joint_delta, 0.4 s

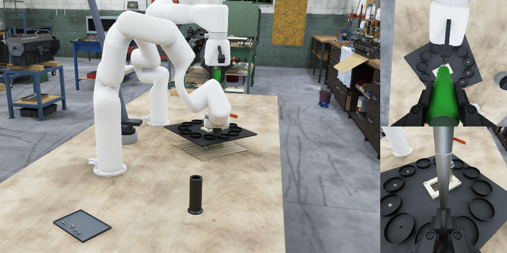R joints 27 11 -18 134 71 69 -142, 429 -83 132, -18 84 -52, 98 21 0, 6. L joints 107 32 -84 85 32 90 -47, 423 -57 340, 1 -1 -100, -95 -30 0, 34. Camera 630 -1581 596, -19 94 -29, 98 21 2

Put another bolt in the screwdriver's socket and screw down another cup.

R494496495498490508503505 L497499501491499506502466
